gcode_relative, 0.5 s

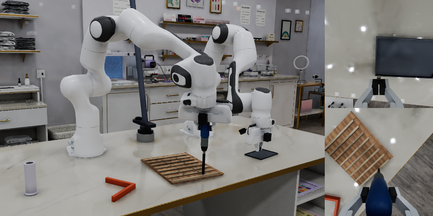R 615 -93 214, -23 26 -94, 76 64 -1, 34. L 553 300 51, 0 -1 -100, -17 99 -1, 2. Camera 1574 -923 509, -82 54 -17, 55 84 1

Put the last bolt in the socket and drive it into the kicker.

T1 G91 G1 X0.0 Y0.0 Z0.0 A0.0 B0.0 C0.0 S0.4
T2 G91 G1 X-16.7 Y-71.3 Z65.0 A-4.0 B0.3 C3.1 S3.1
